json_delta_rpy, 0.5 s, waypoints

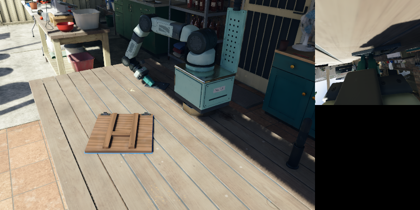R 101 -389 22, -39 72 -58, -88 -47 0, 11. Camera 830 963 729, -43 -75 -49, -87 50 0

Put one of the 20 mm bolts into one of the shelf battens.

{"arm": {"position": {"x": 0.5, "y": 0.9, "z": 13.0}, "grip": 0.00}}
